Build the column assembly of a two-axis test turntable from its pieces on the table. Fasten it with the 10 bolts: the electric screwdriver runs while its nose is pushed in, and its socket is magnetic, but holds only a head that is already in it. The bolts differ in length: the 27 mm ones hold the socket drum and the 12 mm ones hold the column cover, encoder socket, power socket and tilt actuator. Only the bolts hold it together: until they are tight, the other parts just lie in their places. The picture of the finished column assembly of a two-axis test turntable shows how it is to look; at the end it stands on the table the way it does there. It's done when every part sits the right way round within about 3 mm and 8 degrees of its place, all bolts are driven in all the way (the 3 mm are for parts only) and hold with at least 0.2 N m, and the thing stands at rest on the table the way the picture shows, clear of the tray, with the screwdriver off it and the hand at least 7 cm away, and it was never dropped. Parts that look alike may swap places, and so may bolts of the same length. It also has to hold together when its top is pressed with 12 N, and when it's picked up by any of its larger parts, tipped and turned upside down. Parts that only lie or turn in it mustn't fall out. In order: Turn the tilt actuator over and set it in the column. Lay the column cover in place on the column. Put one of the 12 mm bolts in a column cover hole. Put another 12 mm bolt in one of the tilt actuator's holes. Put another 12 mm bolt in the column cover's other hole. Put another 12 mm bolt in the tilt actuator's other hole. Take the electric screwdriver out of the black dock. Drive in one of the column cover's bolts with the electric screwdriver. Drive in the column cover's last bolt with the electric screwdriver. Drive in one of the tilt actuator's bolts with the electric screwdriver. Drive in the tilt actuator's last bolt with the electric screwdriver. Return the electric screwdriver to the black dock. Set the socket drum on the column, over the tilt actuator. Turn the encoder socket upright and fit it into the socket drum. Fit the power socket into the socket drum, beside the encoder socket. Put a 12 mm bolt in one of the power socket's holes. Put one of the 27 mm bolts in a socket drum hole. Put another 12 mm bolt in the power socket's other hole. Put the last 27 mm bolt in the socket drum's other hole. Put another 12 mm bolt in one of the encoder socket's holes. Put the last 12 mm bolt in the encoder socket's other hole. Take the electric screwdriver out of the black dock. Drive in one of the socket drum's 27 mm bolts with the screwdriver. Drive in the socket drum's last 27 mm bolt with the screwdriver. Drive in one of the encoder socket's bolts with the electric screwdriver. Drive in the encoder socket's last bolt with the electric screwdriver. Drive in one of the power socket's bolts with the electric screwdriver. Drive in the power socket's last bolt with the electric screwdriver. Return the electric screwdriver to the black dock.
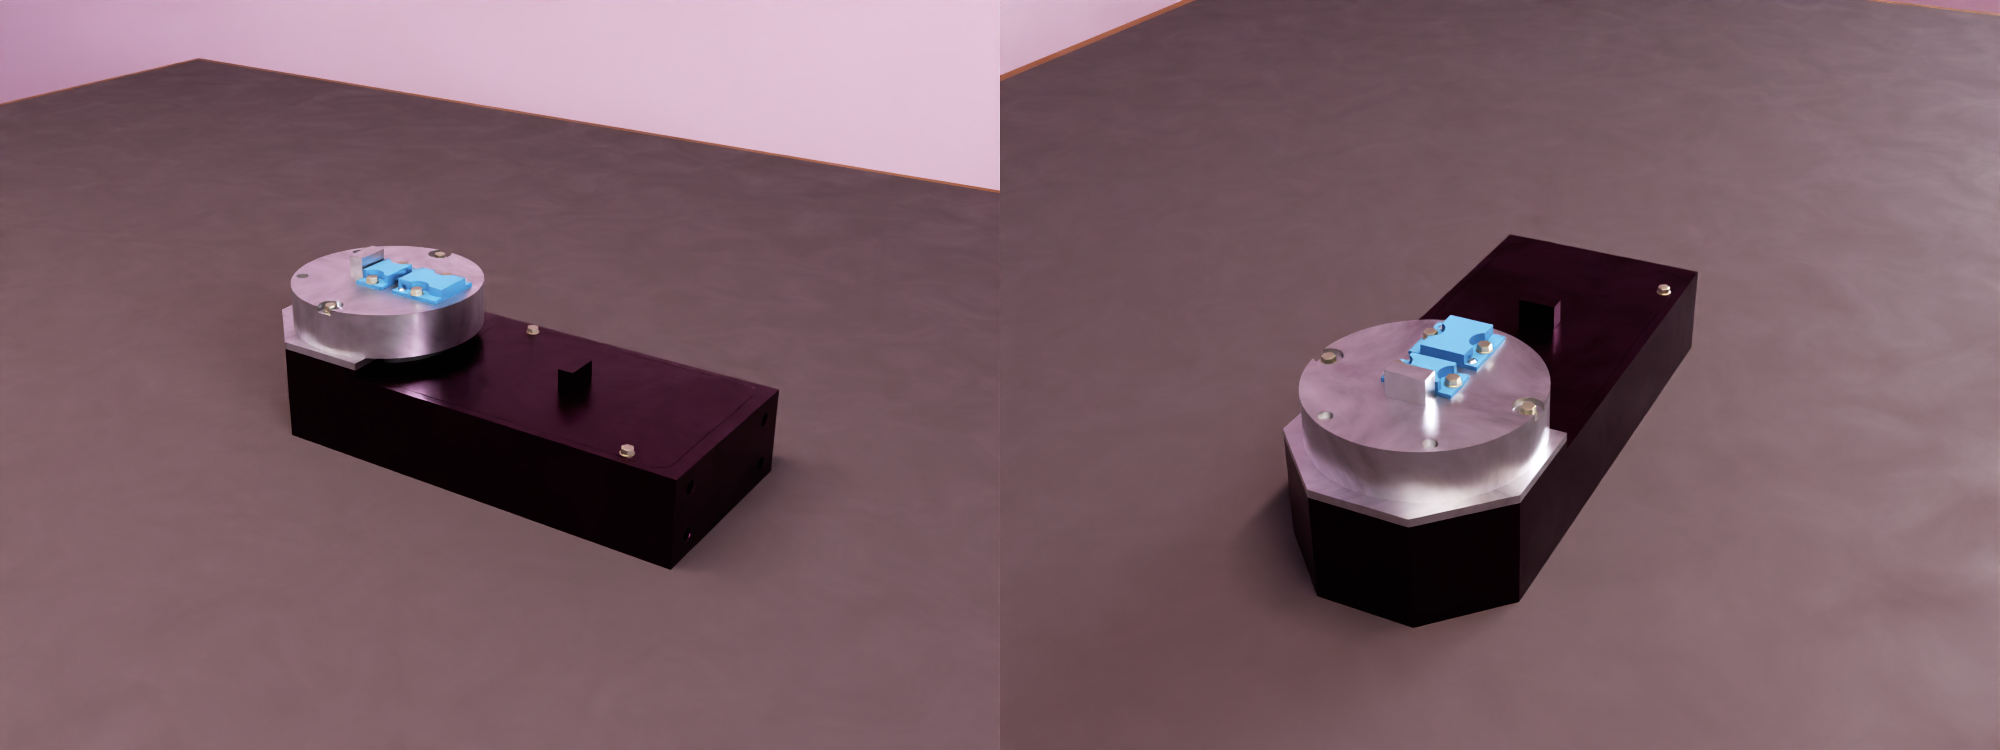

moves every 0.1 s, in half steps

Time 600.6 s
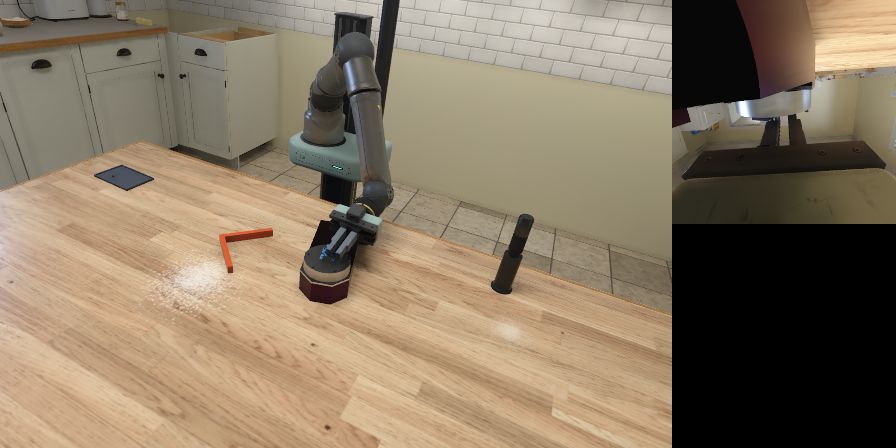C532 R506627433454518413588499453011e513549538

hold
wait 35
R500498500
R500494500
R500486500
R500478500
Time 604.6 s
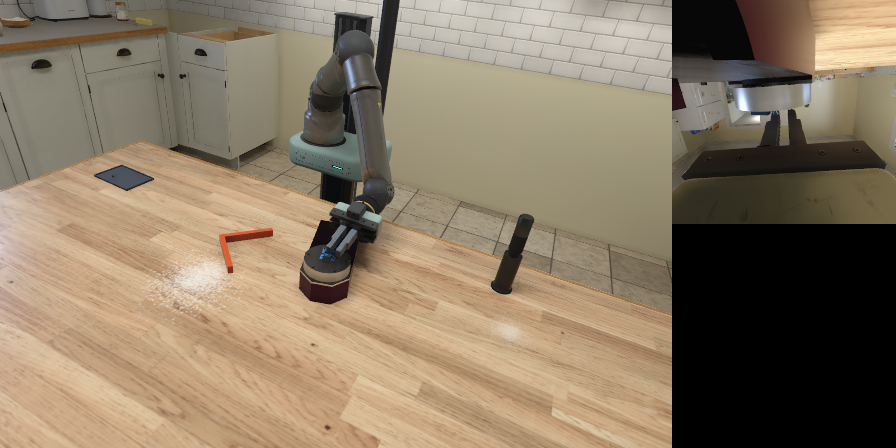C532 R507624433454518413588499453011e513548538

R500472500500502500500
R501470502500504500504
R493472510502510499500
R478480524505522496500
R464492542506536495500
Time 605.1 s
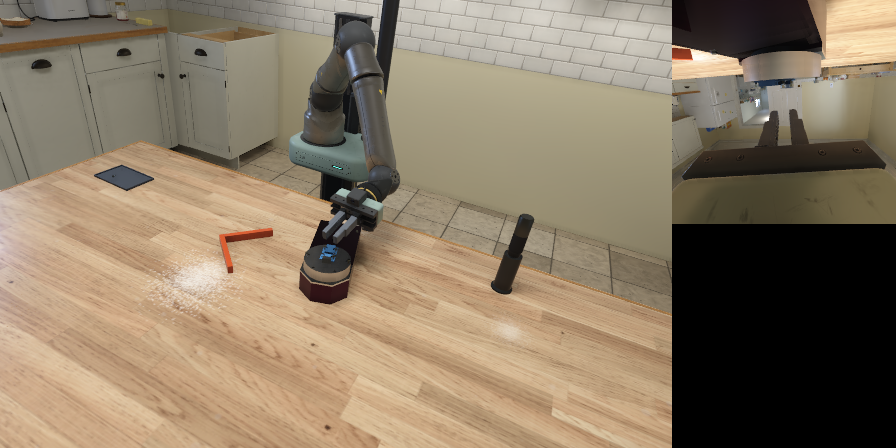C532 R503618437443521420581499442015e514543542

R451500558508550491500
R443508572510560490500e495504496
R441512578511566487500
R440514581509568486500
R443512581507570485500
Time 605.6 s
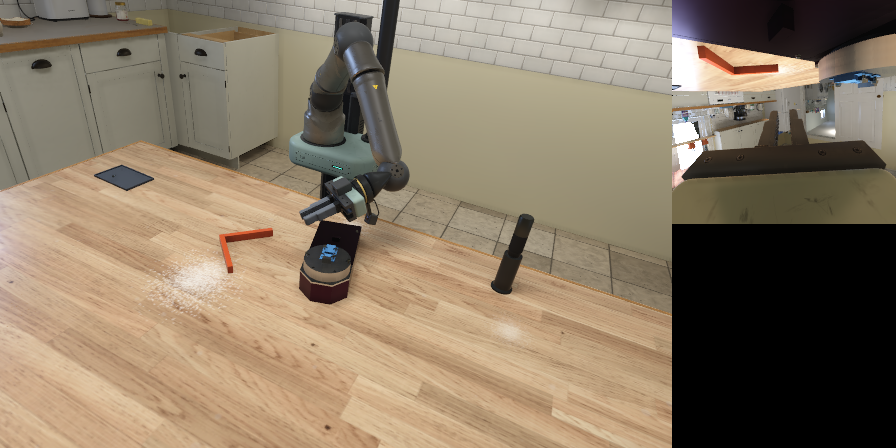C532 R488620457413535466535498406015e512543541

R446512582504570485500
R449512582504568485500
R450512584501568484500
R452510583498568484500
R452510580497570485500
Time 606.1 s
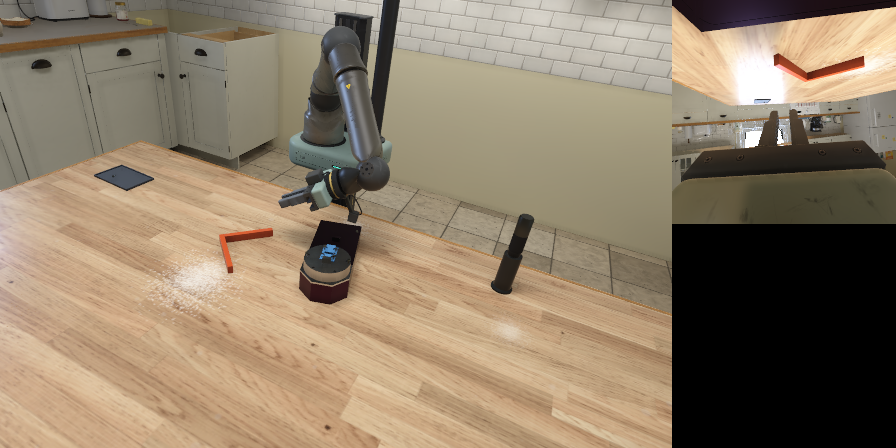C532 R474623480416549524471498404015e504546538

R451514578495570484500
R449516572492568486500e432504498
R449512565491568487500
R447514556489568488500
R445512550488568491500
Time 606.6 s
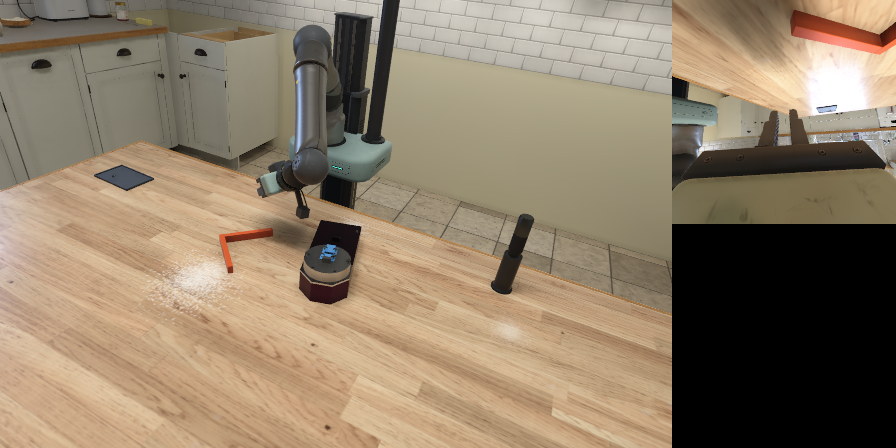C532 R459626498453562563419498442015e487547538

R446512548487568492500
R450510547485568493500
R449508545484568495500
R448508538485566496500
R448510538484566499500
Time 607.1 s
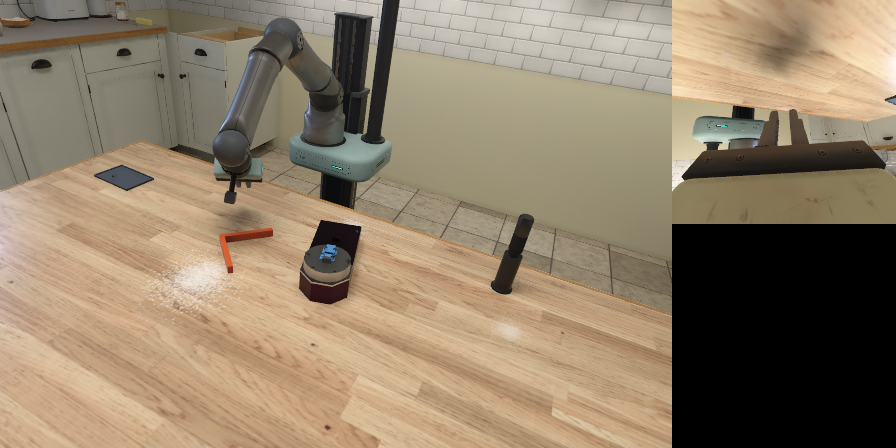C532 R445629510501573568400499503015e468545544

R448512538484566502500
R445510540485566503500
R443510537484566505500
R440512534485566506500
R437512532487566509500
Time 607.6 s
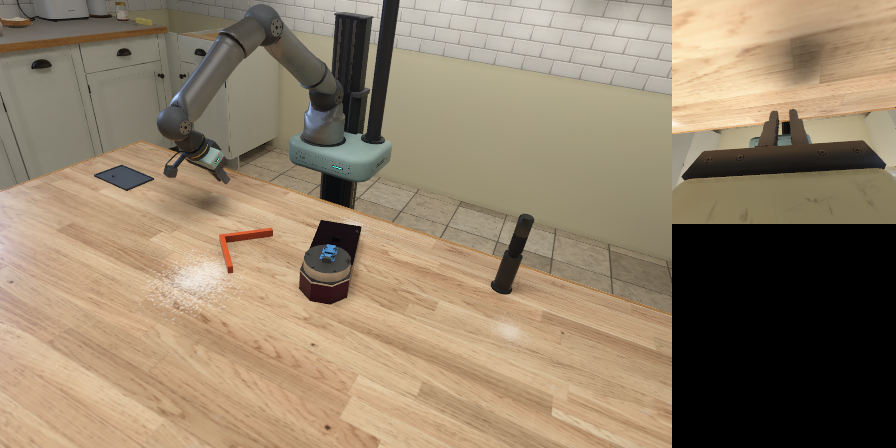C532 R429633521535583544423499563015e453540557

R437512532488566511500
R437508529489566513500
R436508527491566514500
R433508527493566515500
R428506523495566516500
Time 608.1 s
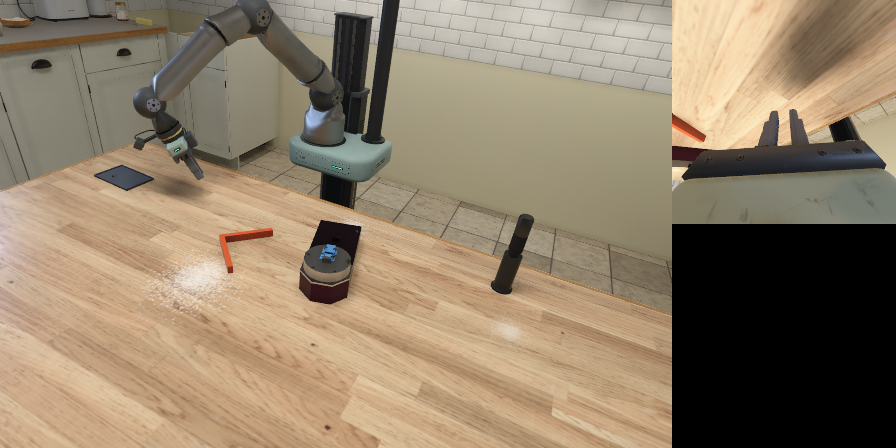C532 R412635529541591510477499597015e445535568

R421508518496566515500
R419508515499566516500
R416508517502566516500
R416510514503566518500
R417512512505564516500
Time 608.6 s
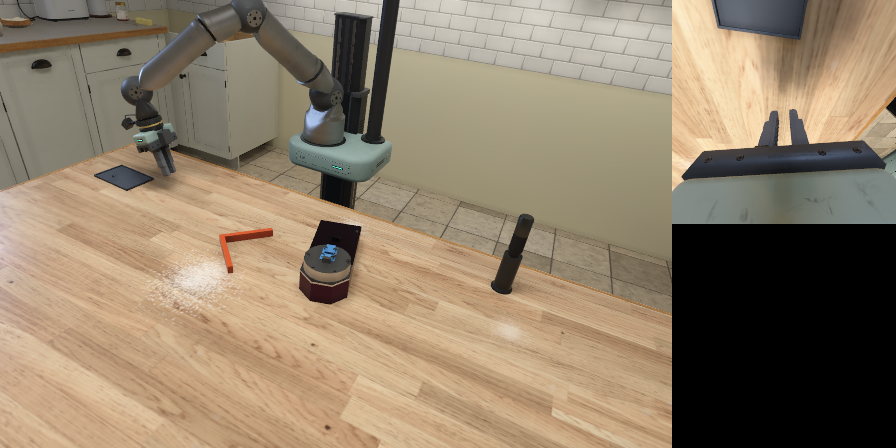C532 R389638532525596489541500591015e441535573

R418512513506564515500
R415510516508566514500
R415510516511566512500
R416512514513566511500
R417510516513566511500
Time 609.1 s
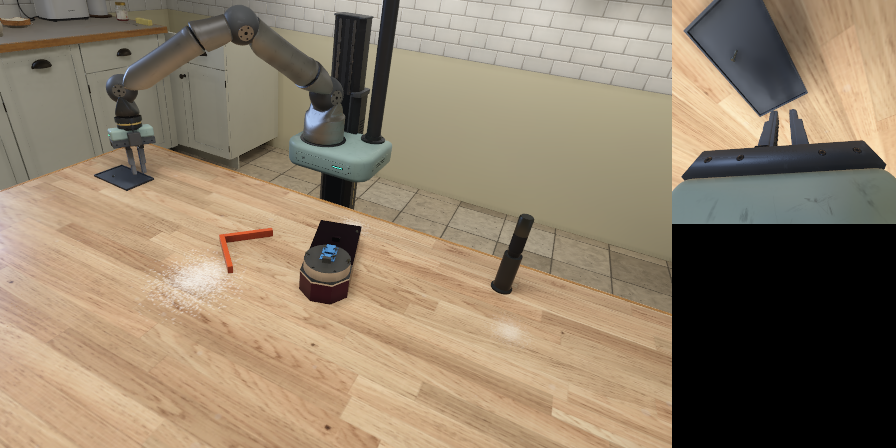C532 R364641536507599488588500548015e437542570

R419506518514566509500
R423508514515560507500
R428514513512554503500
R442520513511544502500
R463522510508530501500
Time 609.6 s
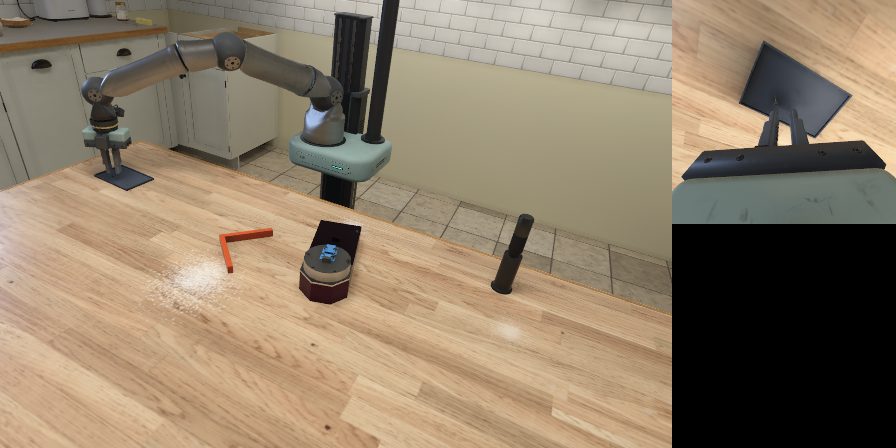C532 R345645539500600499600500499015e428559565

R481518504504516502500
R491512504
R497508500
hold
hold
hold
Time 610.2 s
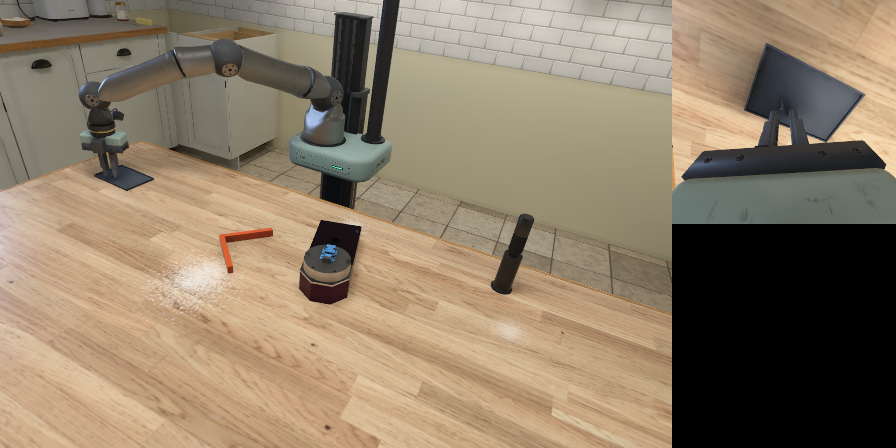C532 R343647539499600500600501495015e426564565

hold
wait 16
R500500500500500500495
R498502501500502500500
R500504503
R500506503500504500500
